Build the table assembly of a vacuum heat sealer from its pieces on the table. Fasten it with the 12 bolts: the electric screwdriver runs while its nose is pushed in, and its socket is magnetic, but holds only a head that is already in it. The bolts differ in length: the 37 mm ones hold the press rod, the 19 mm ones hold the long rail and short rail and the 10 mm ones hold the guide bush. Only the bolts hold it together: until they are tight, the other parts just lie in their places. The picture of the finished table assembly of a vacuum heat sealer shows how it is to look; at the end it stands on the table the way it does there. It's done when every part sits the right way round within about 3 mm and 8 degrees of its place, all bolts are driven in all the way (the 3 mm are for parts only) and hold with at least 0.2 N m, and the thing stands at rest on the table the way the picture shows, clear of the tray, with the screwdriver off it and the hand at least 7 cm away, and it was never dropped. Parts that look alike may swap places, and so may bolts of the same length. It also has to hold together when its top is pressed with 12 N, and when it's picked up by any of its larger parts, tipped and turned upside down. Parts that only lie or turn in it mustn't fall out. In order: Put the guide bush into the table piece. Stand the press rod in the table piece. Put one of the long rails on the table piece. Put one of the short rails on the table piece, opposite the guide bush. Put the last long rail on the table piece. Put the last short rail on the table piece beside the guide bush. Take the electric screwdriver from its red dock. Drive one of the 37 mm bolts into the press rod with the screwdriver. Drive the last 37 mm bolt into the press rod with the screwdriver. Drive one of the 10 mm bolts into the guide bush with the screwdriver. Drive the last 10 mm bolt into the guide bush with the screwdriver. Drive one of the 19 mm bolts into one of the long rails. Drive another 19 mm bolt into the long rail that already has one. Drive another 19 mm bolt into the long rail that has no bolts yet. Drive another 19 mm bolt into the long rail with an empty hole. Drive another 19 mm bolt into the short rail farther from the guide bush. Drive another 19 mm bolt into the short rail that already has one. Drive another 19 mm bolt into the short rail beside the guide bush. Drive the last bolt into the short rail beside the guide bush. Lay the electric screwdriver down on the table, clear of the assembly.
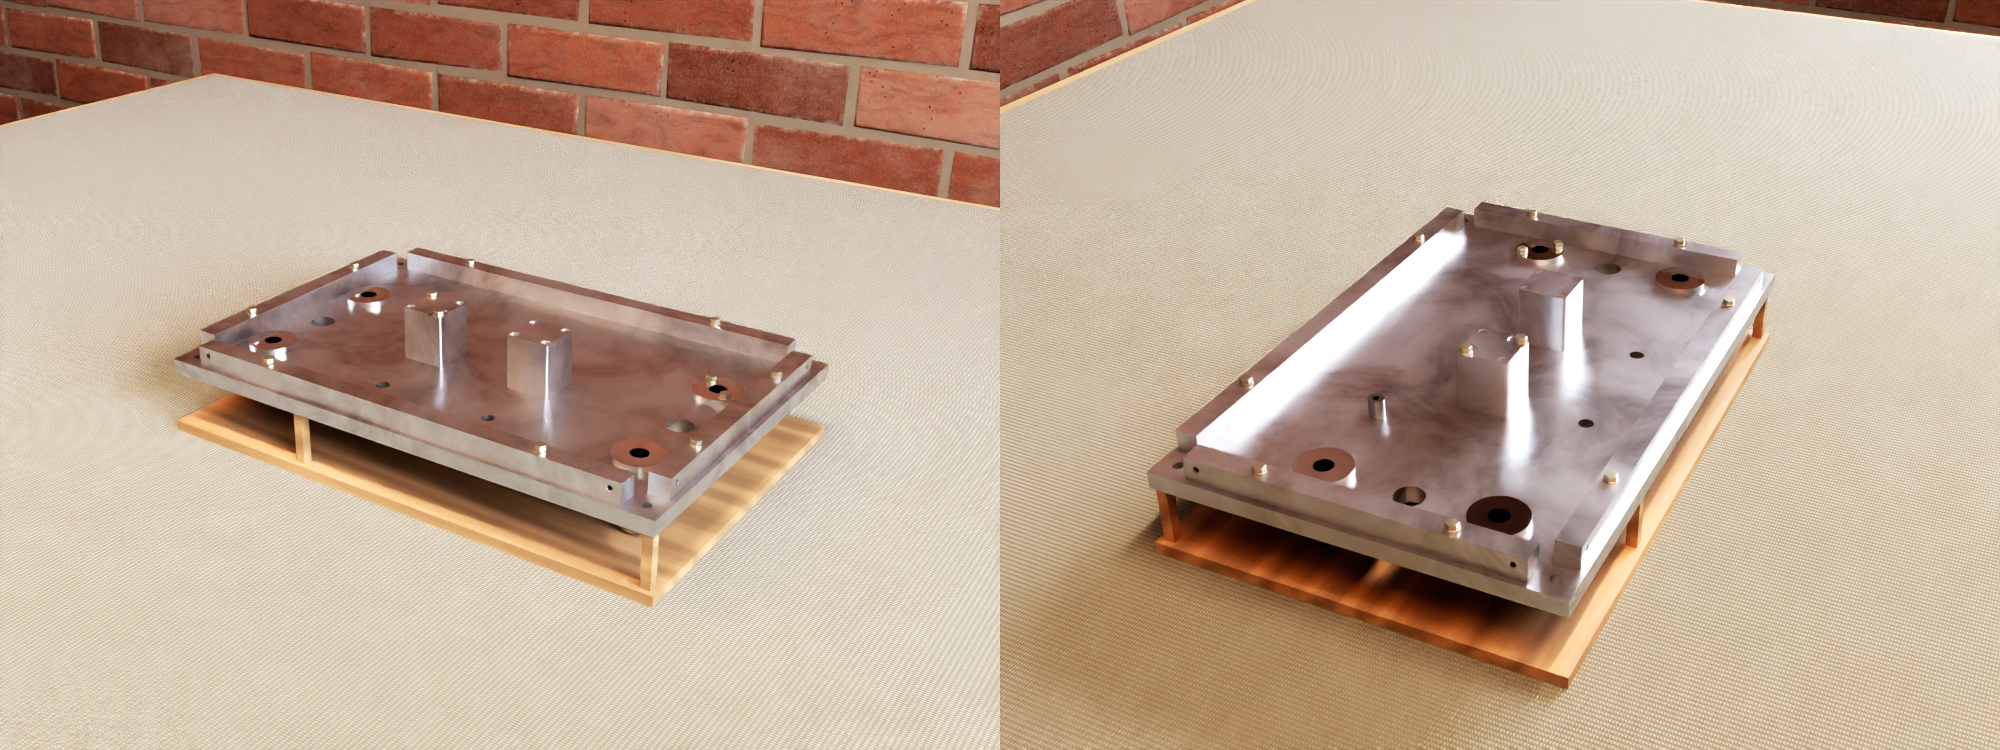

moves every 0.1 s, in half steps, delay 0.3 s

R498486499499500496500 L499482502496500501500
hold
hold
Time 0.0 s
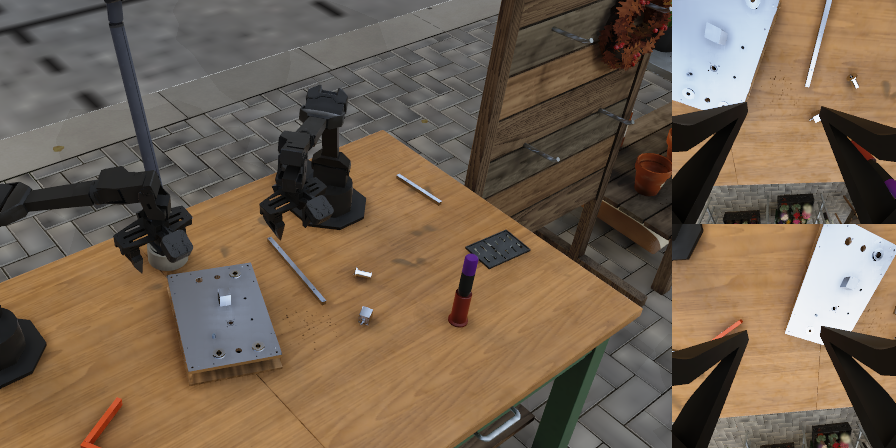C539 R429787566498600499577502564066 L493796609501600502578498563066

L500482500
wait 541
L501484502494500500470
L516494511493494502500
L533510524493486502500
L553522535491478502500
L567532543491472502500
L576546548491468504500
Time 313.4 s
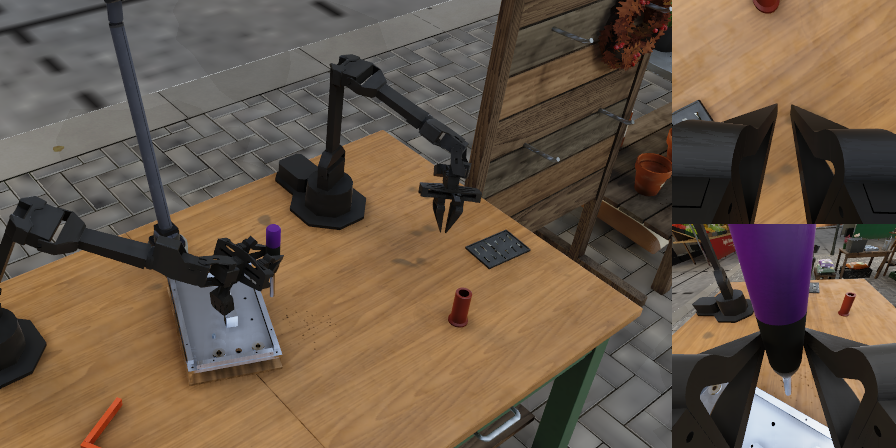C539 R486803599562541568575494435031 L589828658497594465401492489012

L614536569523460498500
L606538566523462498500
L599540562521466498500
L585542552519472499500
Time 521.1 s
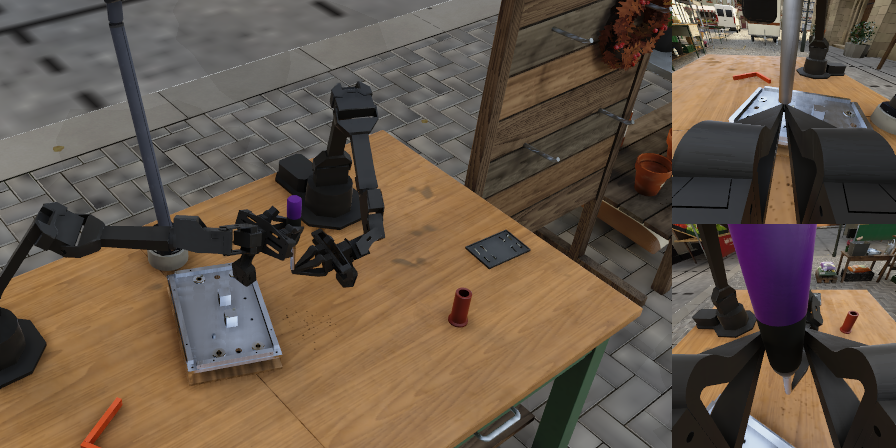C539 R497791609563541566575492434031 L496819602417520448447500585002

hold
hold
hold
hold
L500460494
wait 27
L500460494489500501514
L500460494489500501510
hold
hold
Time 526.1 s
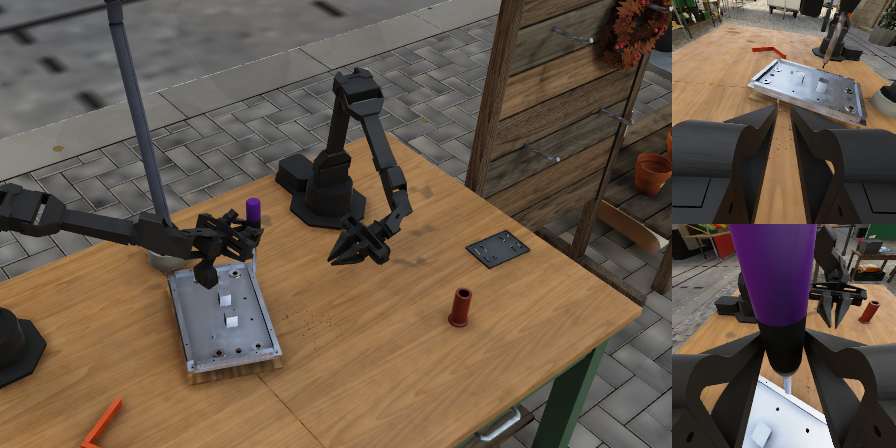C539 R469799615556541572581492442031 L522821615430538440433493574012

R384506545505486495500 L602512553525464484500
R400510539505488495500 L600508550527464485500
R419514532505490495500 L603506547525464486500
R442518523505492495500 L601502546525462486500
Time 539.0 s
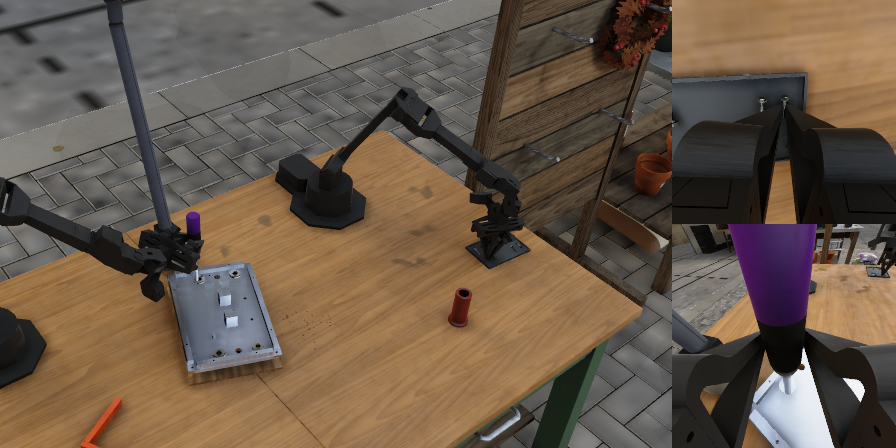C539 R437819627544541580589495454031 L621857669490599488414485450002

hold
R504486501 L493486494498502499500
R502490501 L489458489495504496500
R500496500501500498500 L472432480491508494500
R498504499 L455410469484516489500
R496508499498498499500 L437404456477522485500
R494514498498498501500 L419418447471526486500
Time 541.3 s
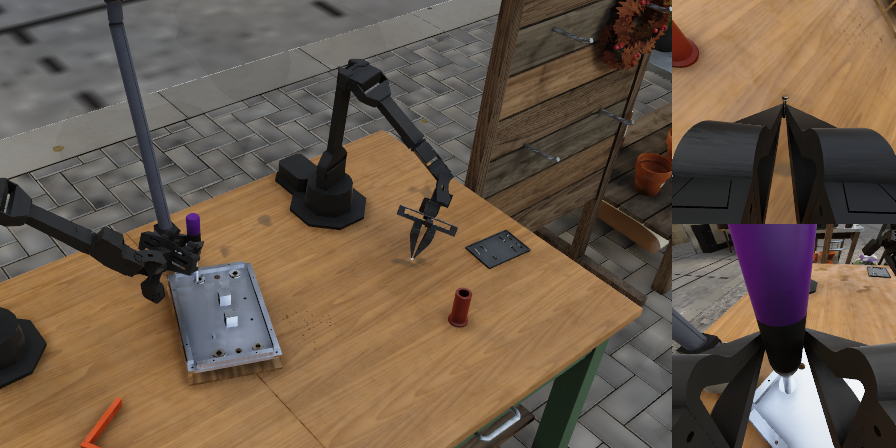C539 R437820627544541580589495455031 L565837640470577444405483528002

L404478443470536512500
L402476442470536512500
L400470440467536514500
R495516496 L402468440467536514500
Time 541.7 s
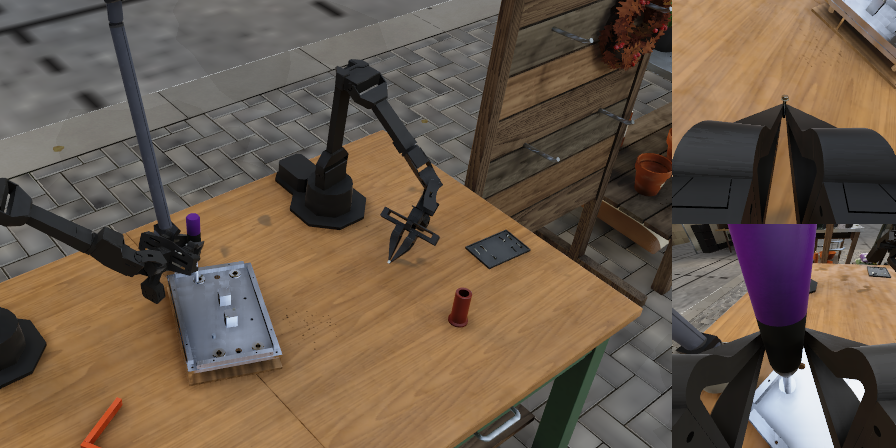C539 R437820627544541580589495455031 L552834633457568440412485546002

L400468440467536516500
L397468437466534518500
R495516496 L393468436466534520500
L387464436468534520500
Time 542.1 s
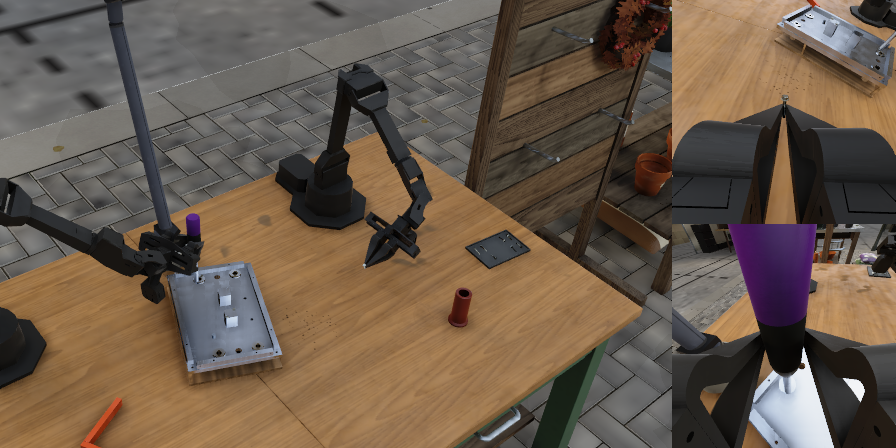C539 R437820627544541580589495455031 L537832624441555441424488564002

R495516496 L389462436467532522500
L390460439469530523500
R495516495 L398462441471526523500
L409464446473522522500
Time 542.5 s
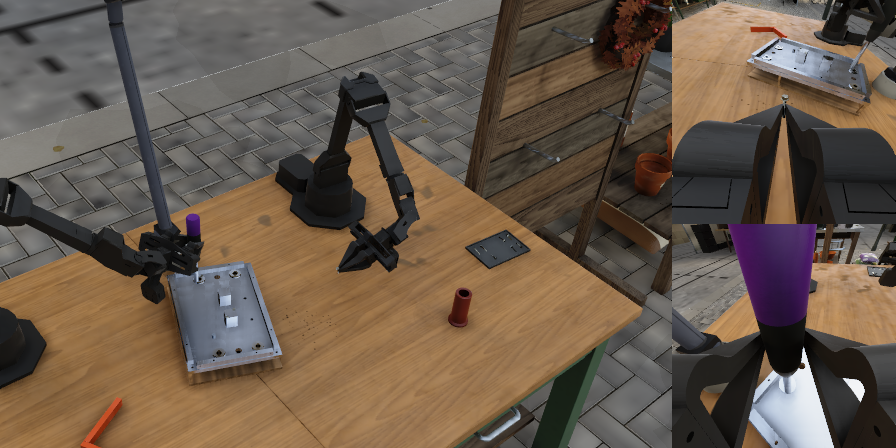C539 R437821627544541580589494455031 L520829616426539446439493579002

R495518496 L422468452476518518500
L436472460479514515500
L453476468484510512500
L467478476487506509500
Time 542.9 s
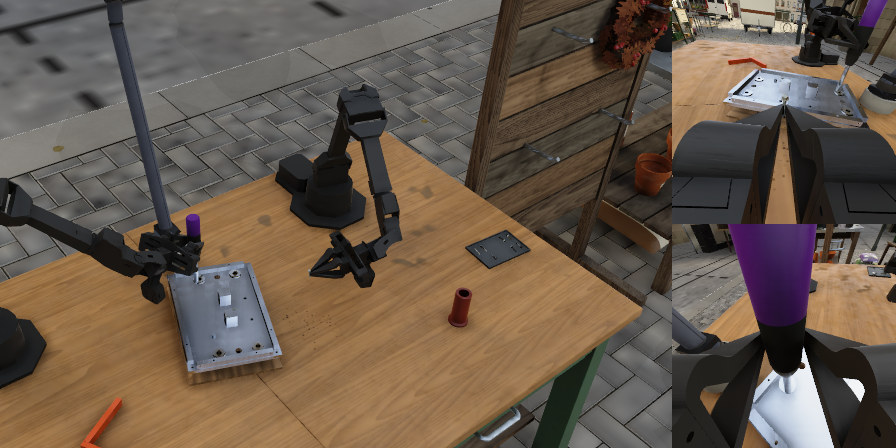C539 R437821627543541580589494455031 L504826607414522454452497588002

L482480483
hold
hold
hold
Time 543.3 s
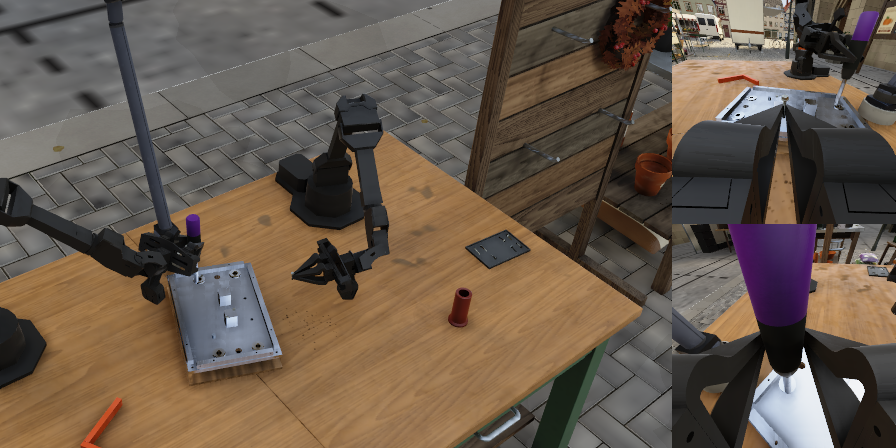C539 R437821627544541580589494455031 L495824603410513458458500591002

hold
hold
hold
hold
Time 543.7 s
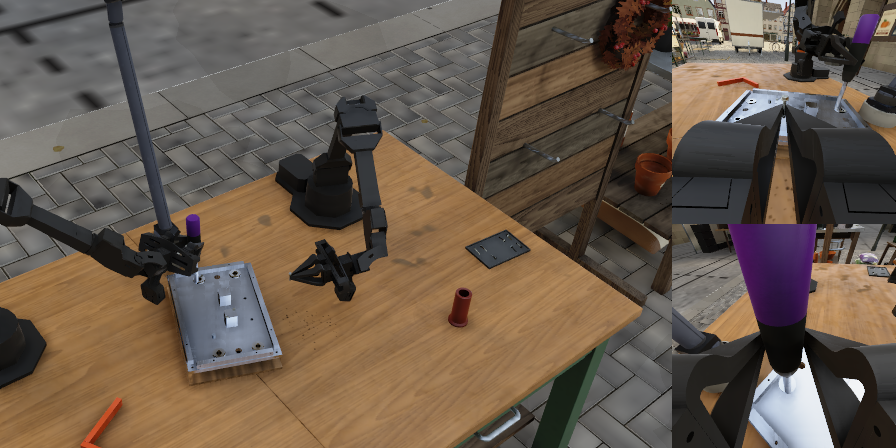C539 R437821627544541580589494455031 L495824602410512458458500591002

hold
hold
R495516496
hold
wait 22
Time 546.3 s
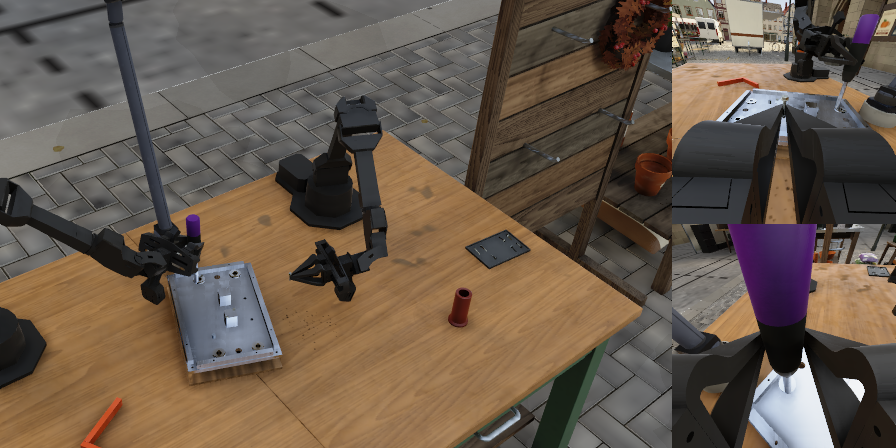C539 R437821627544541580589495454031 L495824602410512458458500591002

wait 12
R497512497
R502494499499500498500
R507474498502500494500
R511462499502500492500
R510454501503502490500
R511450499
R511442499
R509430496
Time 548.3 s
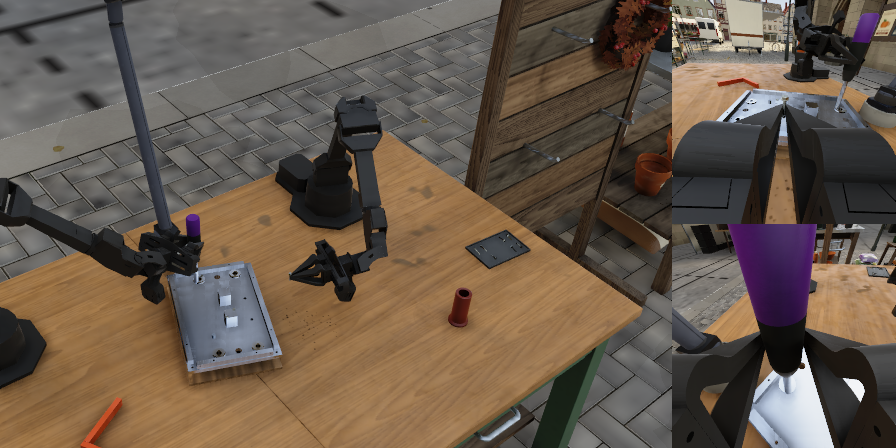C539 R437821627544541580589495454031 L495824602410512458458500591002

R507416496
R507402496506504487500
R509408496
R509422498
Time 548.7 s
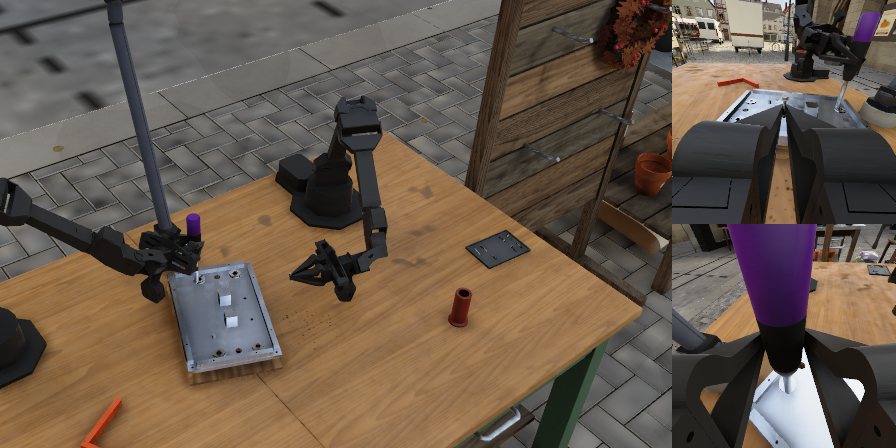C539 R437820627543542580589495454031 L495824602410512458458500591002

hold
hold
hold
hold
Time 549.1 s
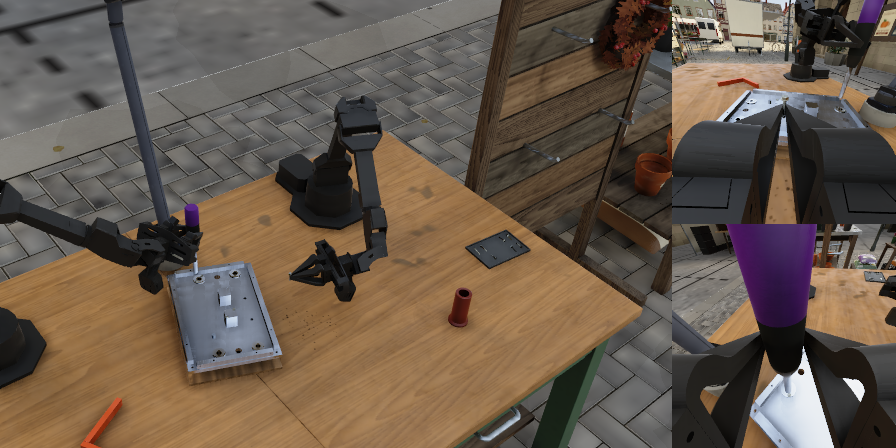C539 R437813627545541579588494453031 L495824602410512458458500591002

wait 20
R511454499 L497484495494502500500
R527444493505504491500 L498484493494508500500
R549436488503508490500 L496484493496514501500
R576430481502512492500 L496486493496520499500
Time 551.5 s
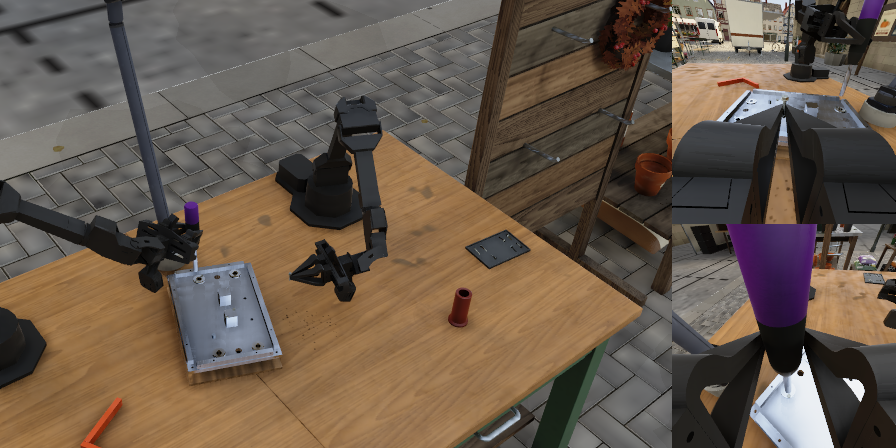C539 R437812626545541579588494453031 L495824602410512458458500591002

R596434476502514494500 L495486495498520499500
R610434468502516494500 L495488495496520499500
R621430460502516492500 L495488495496516501500
R628426456502516492500 L495486495496512501500
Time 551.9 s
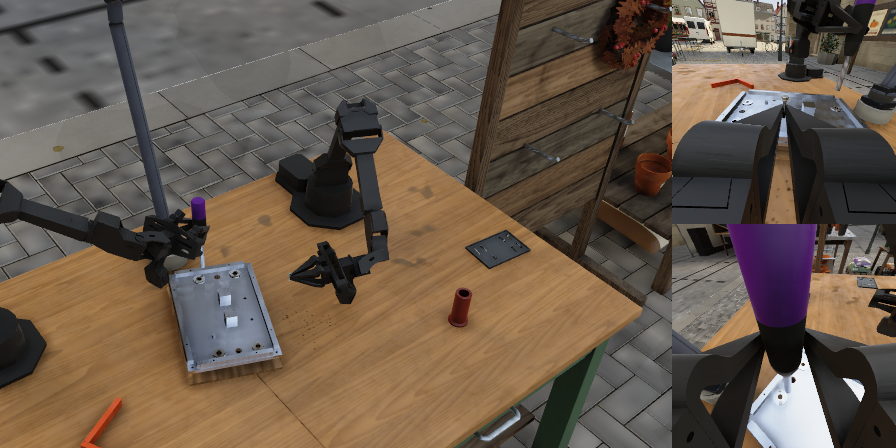C539 R445807625548541577586494450031 L494824602407512466466501594002

R631422453502516492500 L495486495496508501500
R632420455500514492500
R630418459501514490500 L495486495
R625418460501512490500
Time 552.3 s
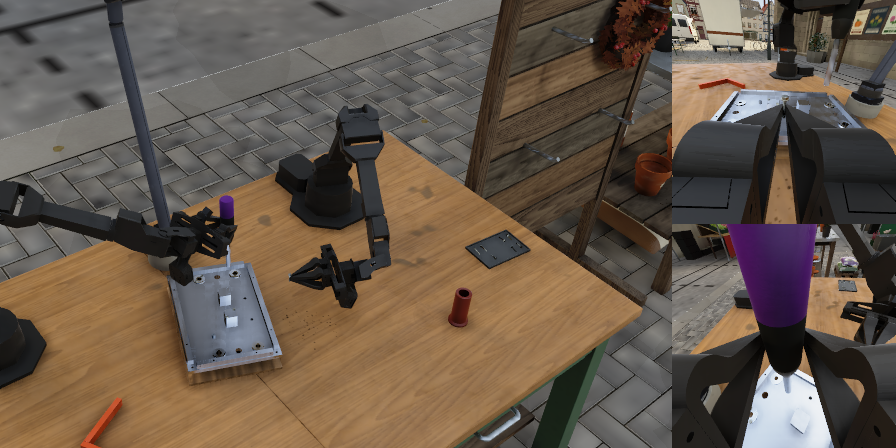C539 R463801619554541573582495443031 L494824601405512472472501596002

R616420461501512490500
R603426466501510490500
R587436472501510490500
R565448481
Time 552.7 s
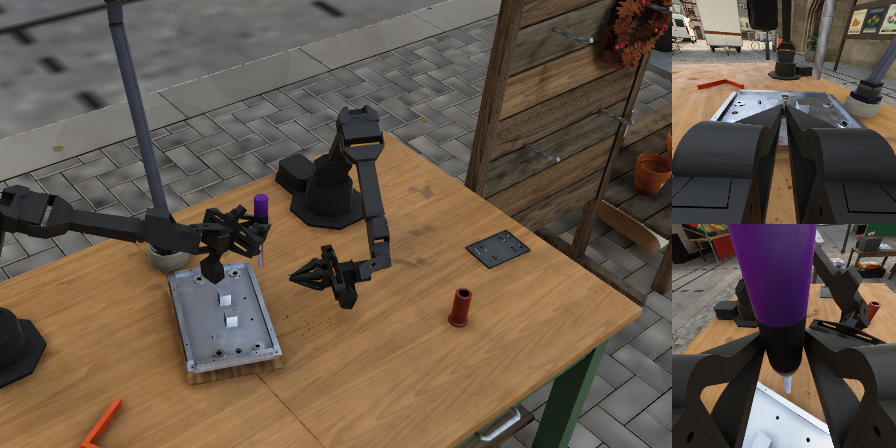C539 R481794614559542570578494438031 L494824601405512473472501596002

R545456487
R527462493 L495484495498502501500
R516462496501502490500
hold
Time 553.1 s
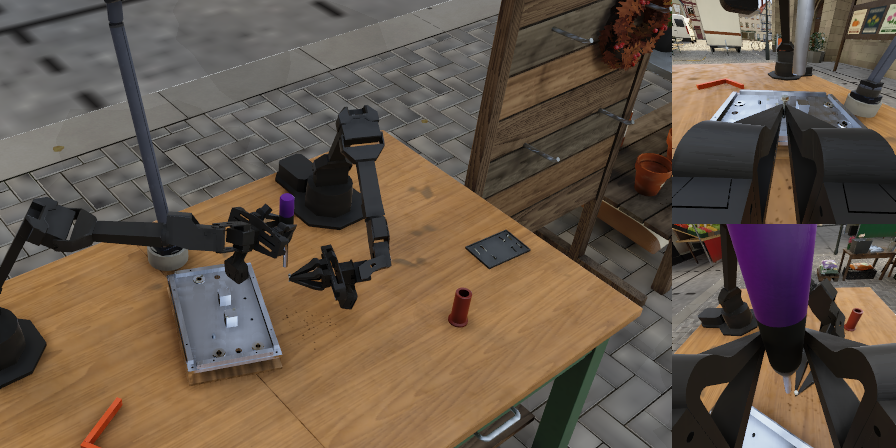C539 R494791610562542567575493434031 L494824601405512473473501596002

L497486497
hold
hold
hold
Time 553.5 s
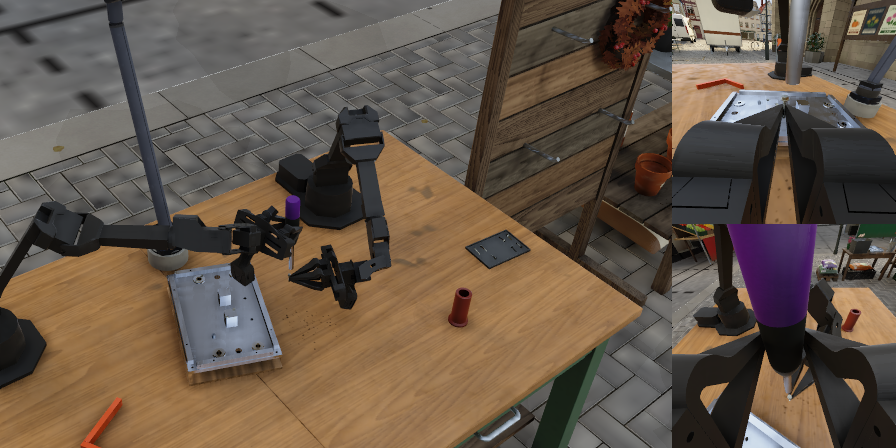C539 R496792610562542566575493434031 L494824601404512473473500596002

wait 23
L501478498496500501500
L504470499494498500500
L506466502
L507462504
L509460506
L509460505
L507460504
L505460504
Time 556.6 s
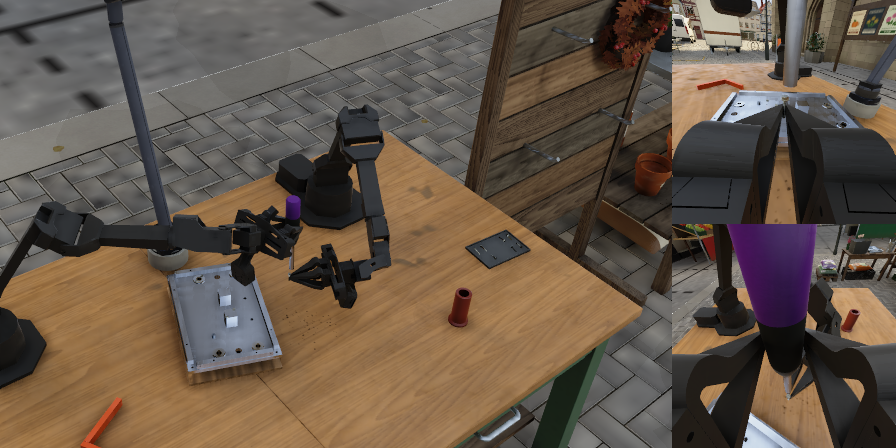C539 R496792609562542566575492434031 L494823602404512473473501596002

L501460502
L501460502
L501464502492500500500
L501468502
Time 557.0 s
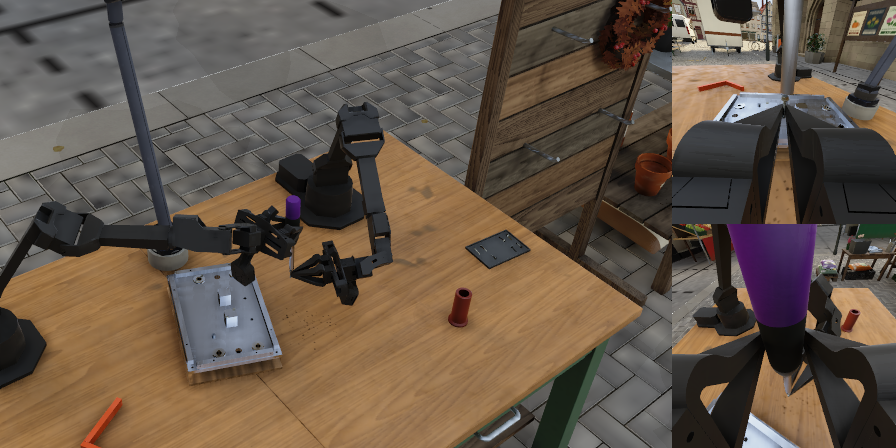C539 R496792609562542566575492434031 L495821602405511472472501596002

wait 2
L503470503
hold
L502464499489498501500
L499456496487498501500
L500454494
hold
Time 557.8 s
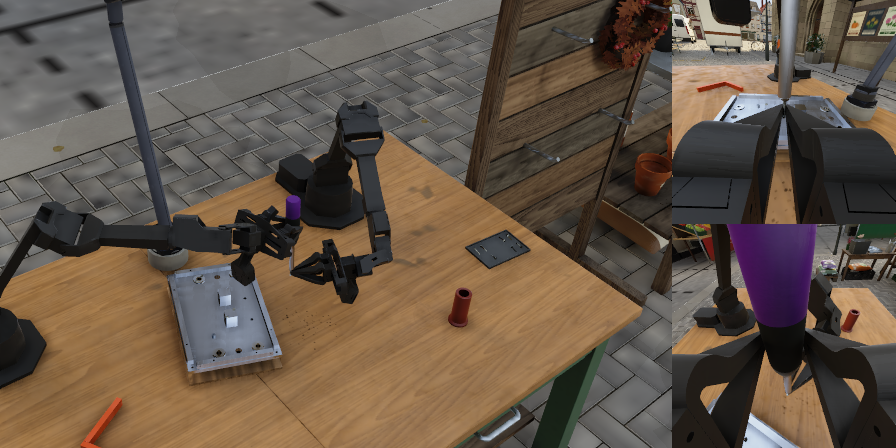C539 R496792609562542566575492434031 L494820603404511473473500596002

hold
hold
hold
hold
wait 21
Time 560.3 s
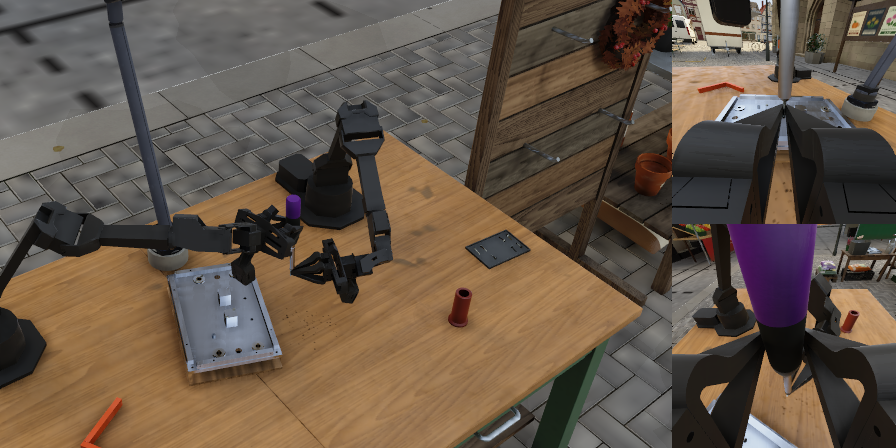C539 R496791609563542566575492434031 L495820602405511472472501596002

hold
hold
L502464494491498502500
L506476493493498502500
L508480492495498503500
hold
hold
L511480491
L508472492494498500500
L504460493489498501500
L499454496
L499452496
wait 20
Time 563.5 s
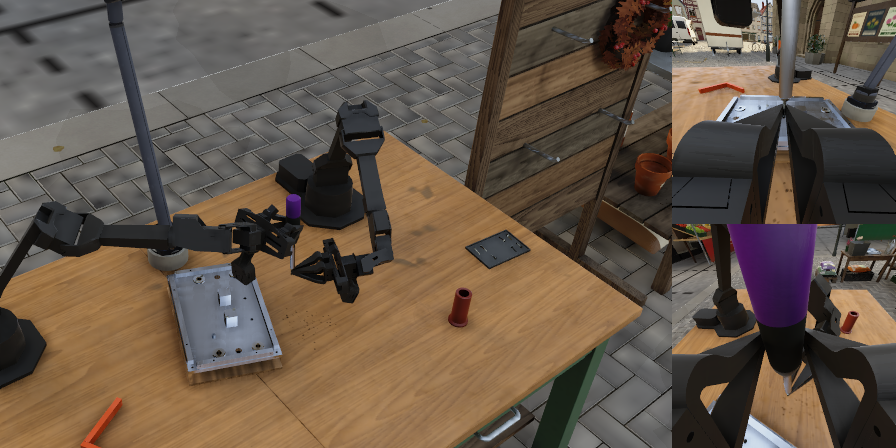C539 R497791609563541566575492434031 L495820602405511472472501596002

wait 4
L501456496
L505460495490498499500
L507462496
L509462496
hold
L511462497
L507460498
L503458497
L501454496489500501500
hold
L499458496
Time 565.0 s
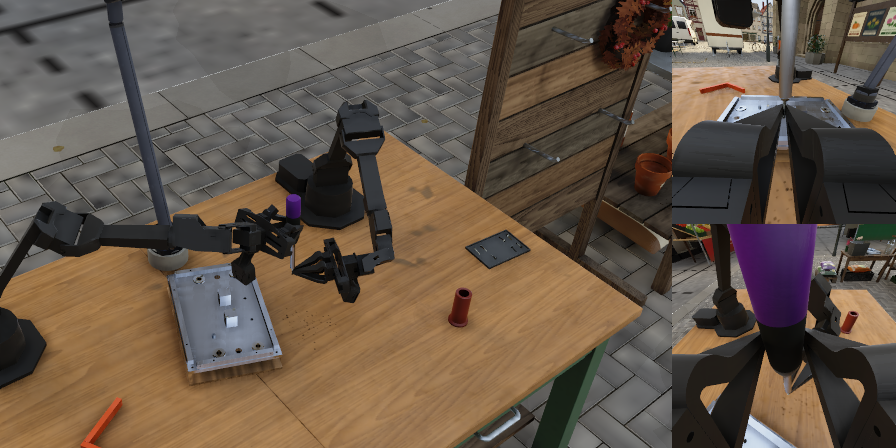C539 R497791609563541566575492434031 L495819602405511472472501596002

hold
hold
hold
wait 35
L499460496489500501514
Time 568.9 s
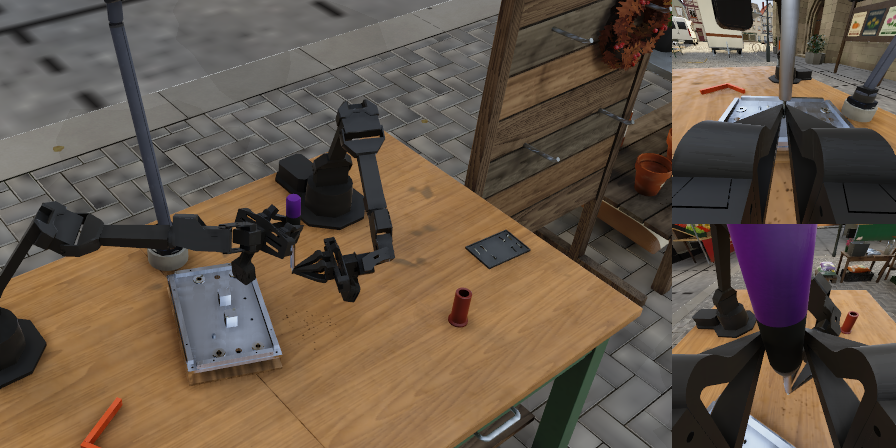C539 R497791609563541566575492434031 L495819602405511472472501596002

L499460496489500501510
hold
hold
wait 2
L501464496
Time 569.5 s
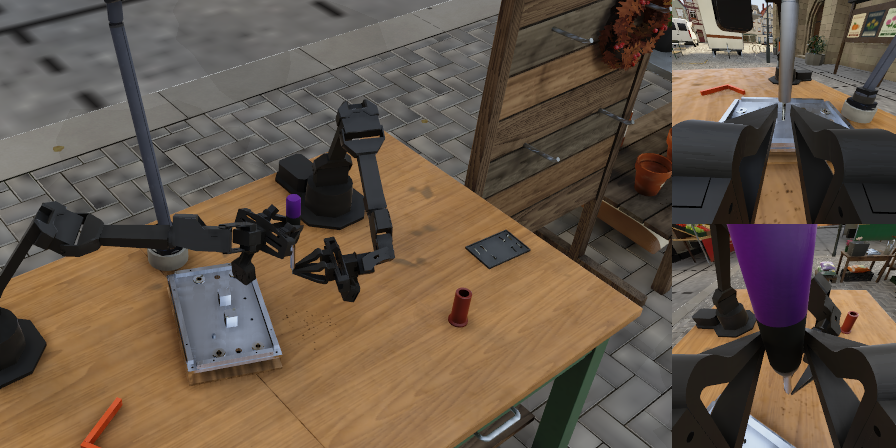C539 R497791609563541566575492434031 L495818602405510472472501596012

R482460505502498492500 L518466503489498495500
R461456514503496490500 L542472512486498492500
R438456529503494488500 L566476522481496485500
R421444545504492485500 L583482531477494479500
R414450566506490485500 L585488540472492474500
R412472580507488489500 L580492543469492469500
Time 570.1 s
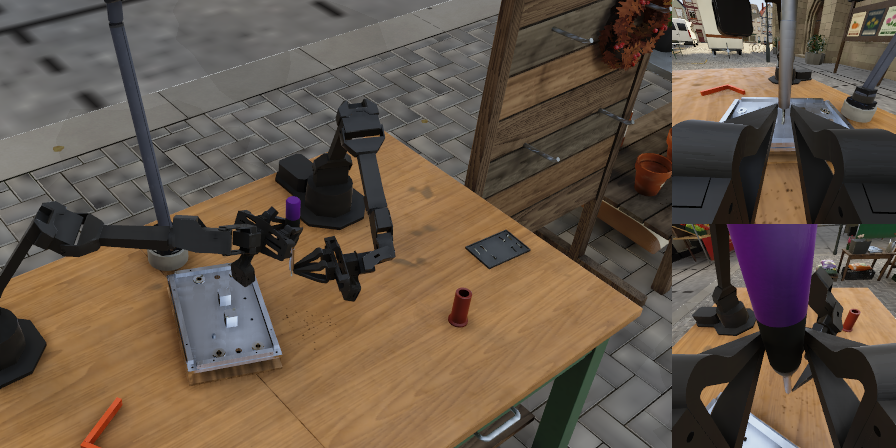C539 R496794609562543566575493435031 L496818603405511472472503596012

R415490583506486491500 L577496544466492464500
R423500578506486491500 L577498544465492461500
R436502567506488491500 L579498546465494459500
R448500554506492491500 L578500548468494458500
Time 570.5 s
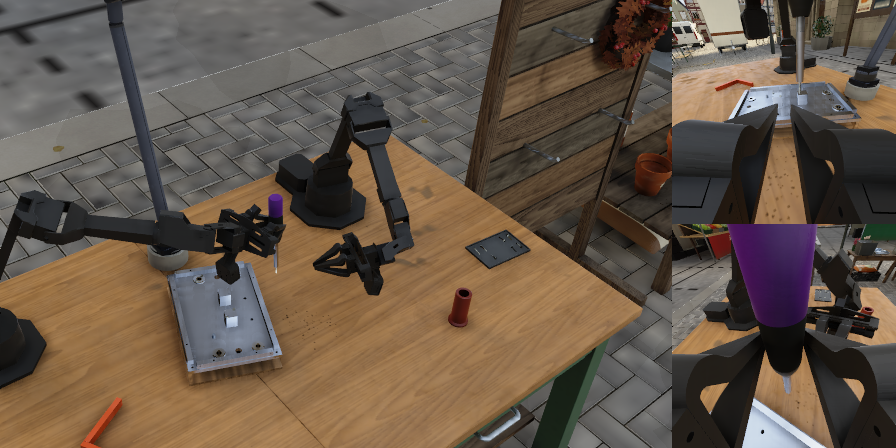C539 R485796616559541569578491438031 L509819608407519467470517594012

R464504542506494493500 L579500546470494457500
R478510529505498495500 L577502544471494455500
R488504520505498497500 L577502544471496455500
R496498514 L577502546473496453500
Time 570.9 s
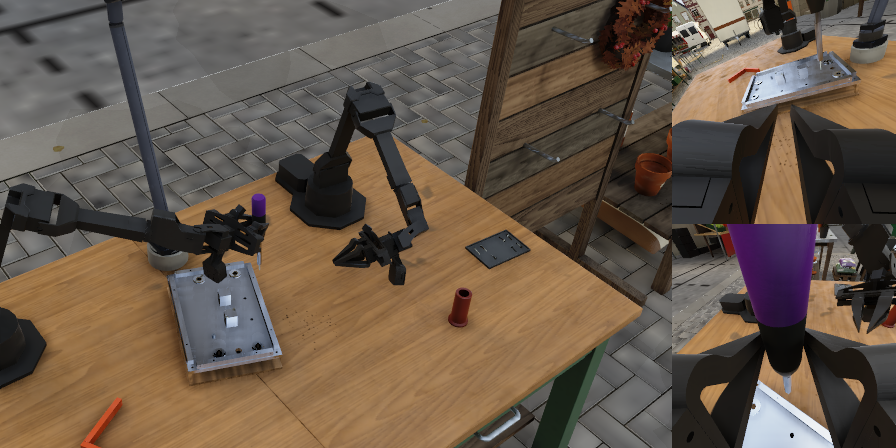C539 R475805628553541574583492444031 L521822615414531460473537589012

L580502549476498452500
L583502552478498452500
L585502554480500451500
L587502555483500450500
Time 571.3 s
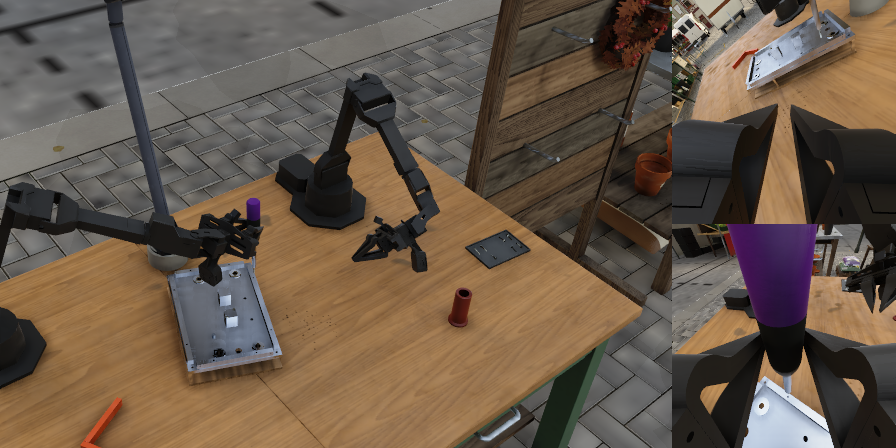C539 R472811631552541575584493446031 L534825623425546453483556581012

L587502553485500448500
L589504553485502448500
L593506554490504447500
L597506554492504446500
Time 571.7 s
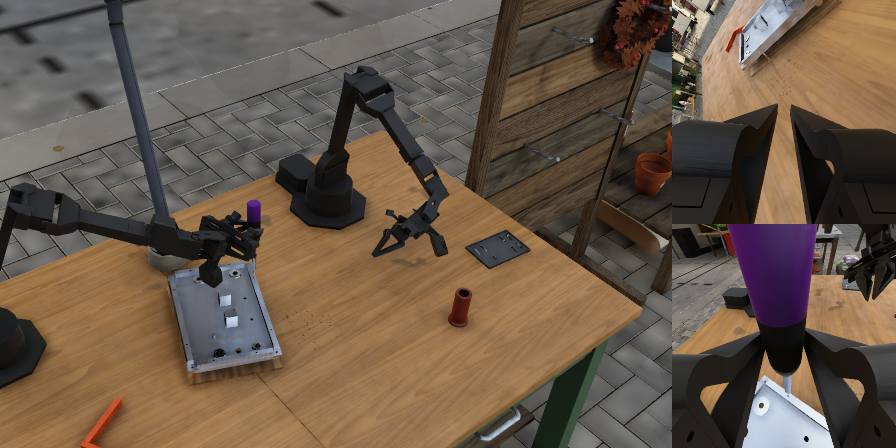C539 R472812631552541575584494445031 L545828630436557449497565576012

L602504553494506446500
L607500550496508445500
L610500551500510446500
L612502553506512448500
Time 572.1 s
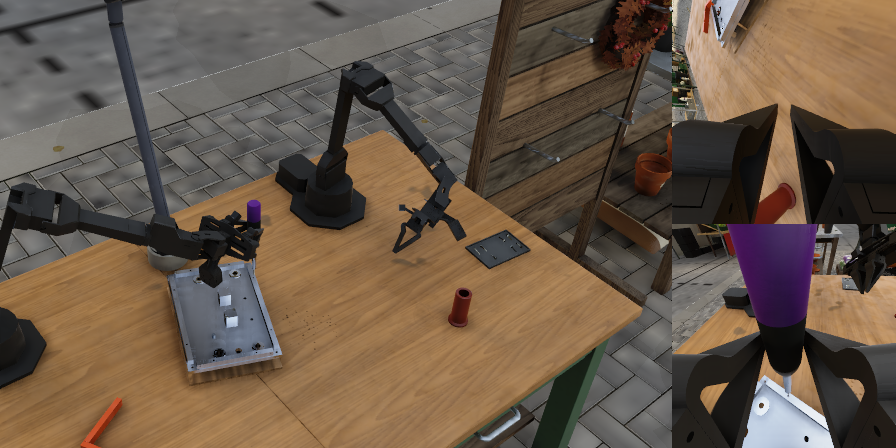C539 R472812631552541575584494445031 L561831640453571447518566573012

L612508560509516451500
L614516562515520454500
L617520565518522457500
L619520566521524460500
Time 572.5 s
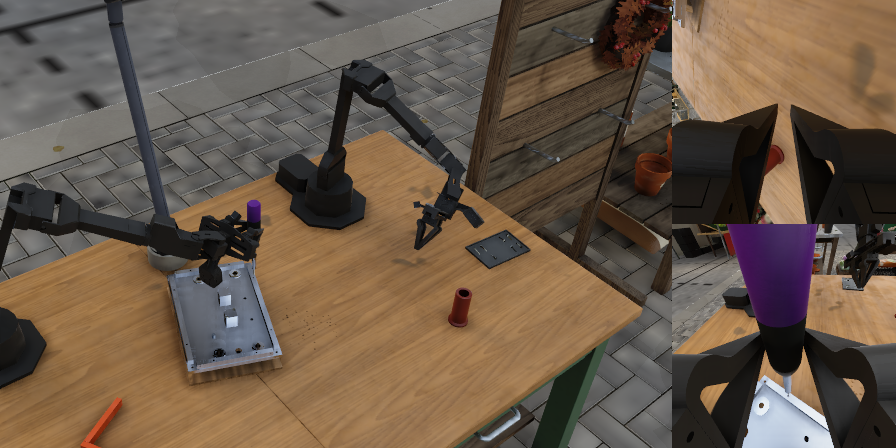C539 R472812631552541575584494445031 L574834648468581450536559572012

L621516566522528465500
L623514567523530469500
L617516563523532475500
L608518559524532480500
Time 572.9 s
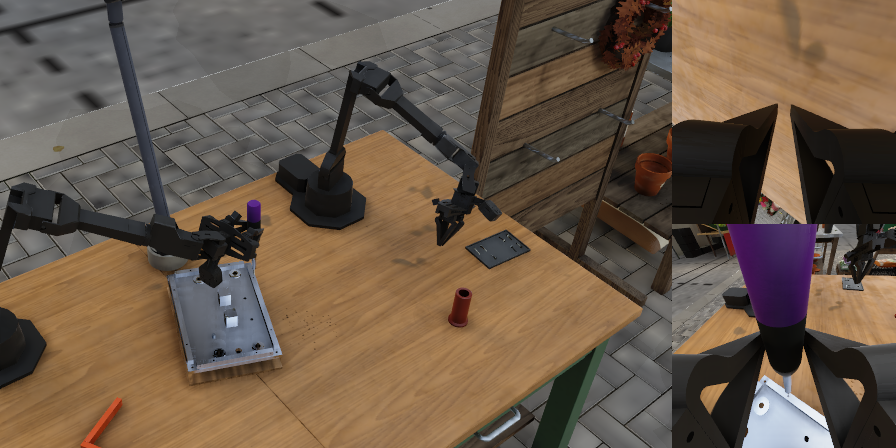C539 R472812631552541575584494445031 L590838658481590462556542571012

L594522551521528483500
L580526541518524488500
L562528530513518491500
L547526519508512492500
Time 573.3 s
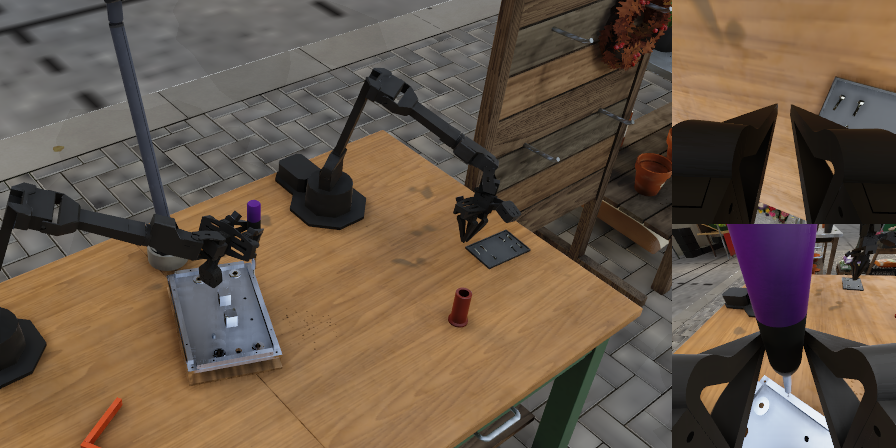C539 R472812631552541575584494445031 L607843668488596477572525565012

L530520510504508495500
L517514505501504496500
L510504503
hold
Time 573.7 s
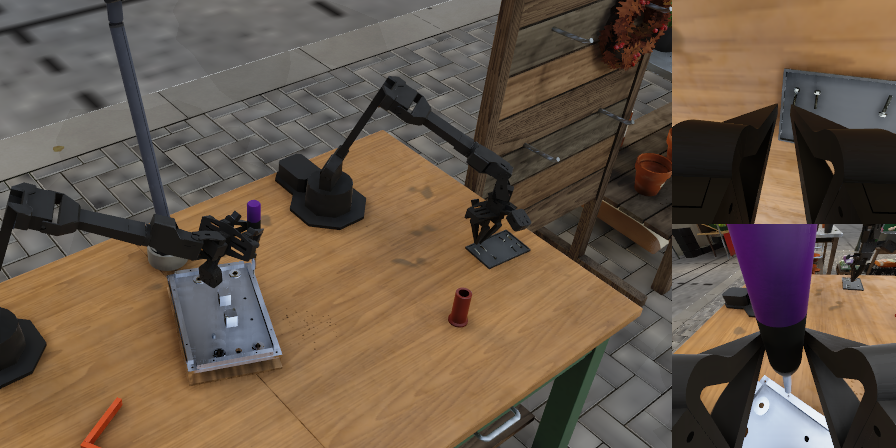C539 R472812631552541575584494445031 L616849673489599487580517558012

hold
hold
hold
hold
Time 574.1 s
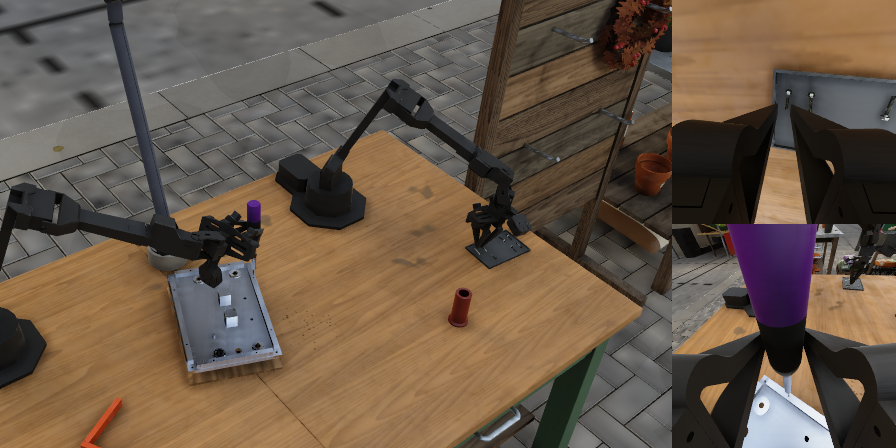C539 R472812631552541575584494445031 L617852674489599488581516557012

hold
hold
hold
hold
L506492502
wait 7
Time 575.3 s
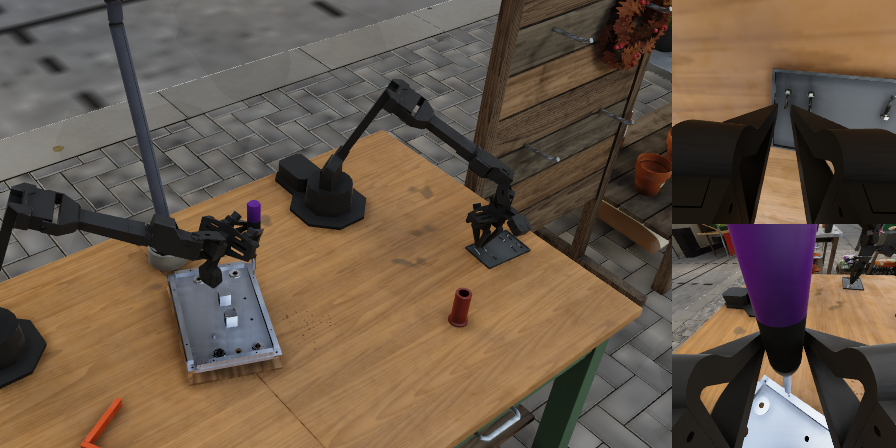C539 R472812631552541575584494445031 L617852674489599488581516557012

hold
hold
hold
hold
hold
hold
hold
hold
L506492502
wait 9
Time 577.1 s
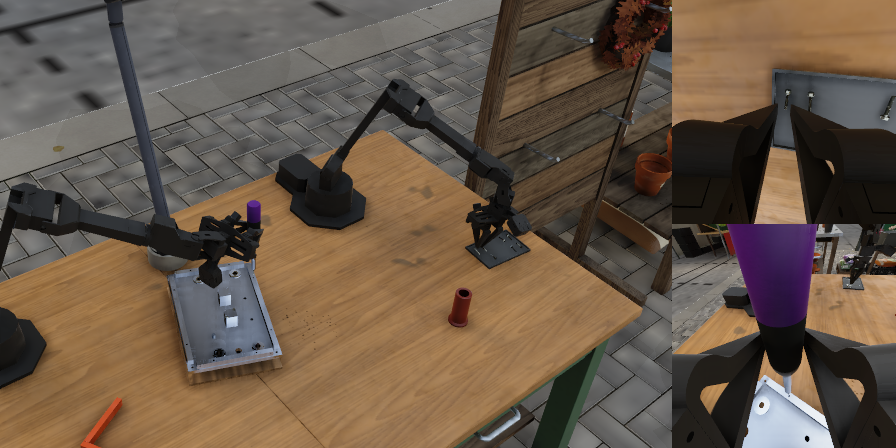C539 R472812631552542575584494445031 L617852674489599488581516557012

hold
hold
hold
hold
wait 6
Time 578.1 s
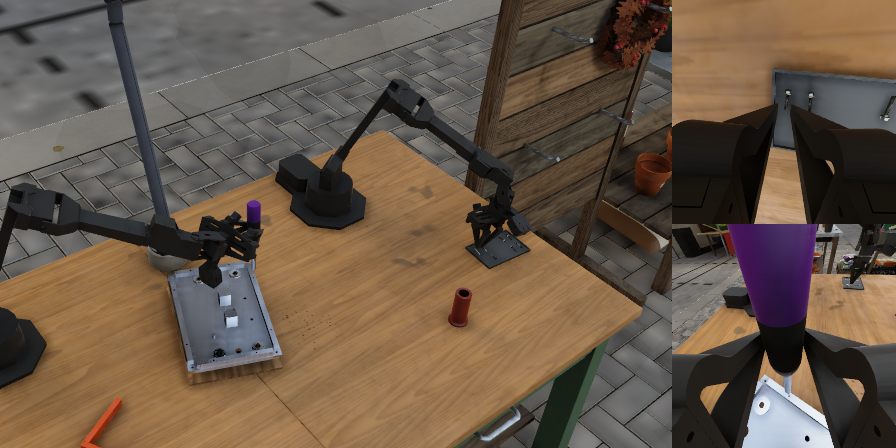C539 R472812631552542575584494445031 L617853674489599488581516557012

hold
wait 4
R500476506 L504498499499508496500
R500482506501500496500 L503504497501518496500
R500486506 L501510496501518498500
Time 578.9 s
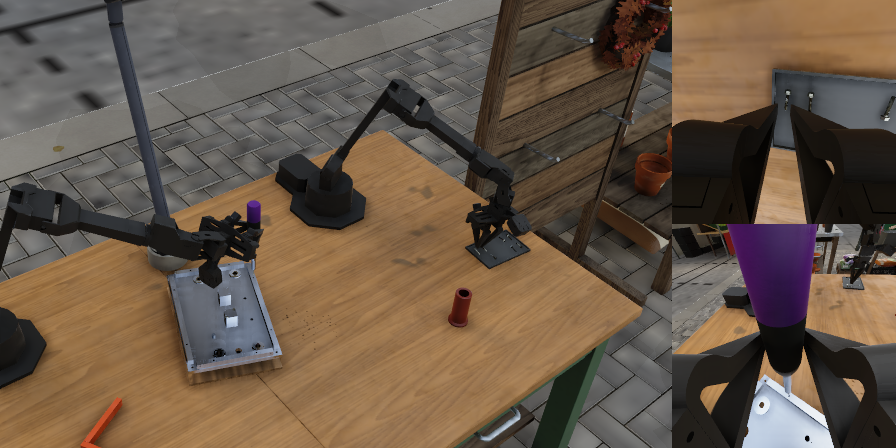C539 R472812631552542575584494445031 L617853674489599488581516557012

R498488506 L500510494
R498488506 L500506492
R498486506 L503504490
R500484506 L502502492
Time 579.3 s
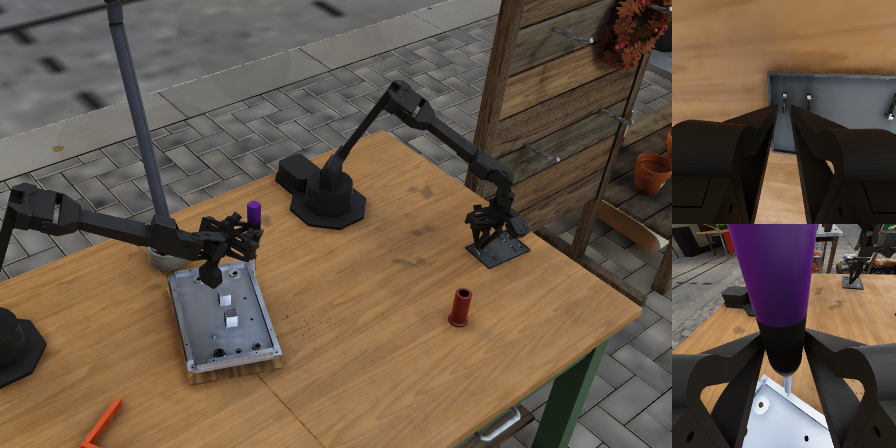C539 R472813631552542574583494445031 L617854674489599489584515551012

R500484506 L500502494
R501484504 L500500494
R502484501 L500500494
hold
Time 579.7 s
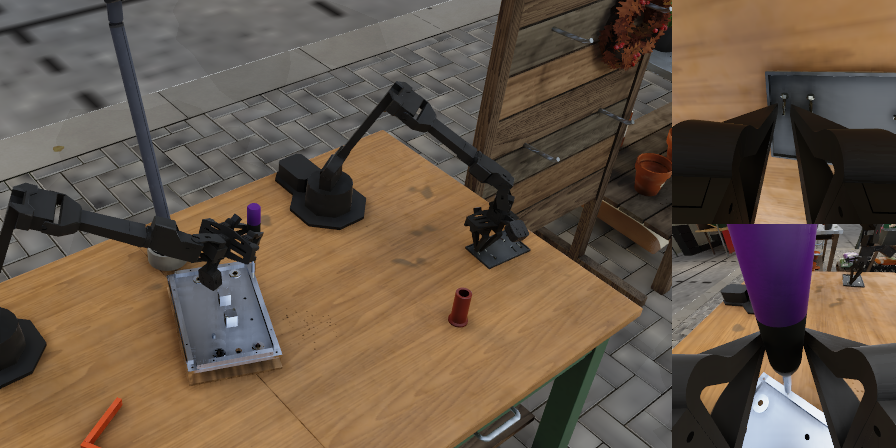C539 R472814631552542574584494445031 L617856674488599489585515551012

hold
hold
L500498494499502498488
hold
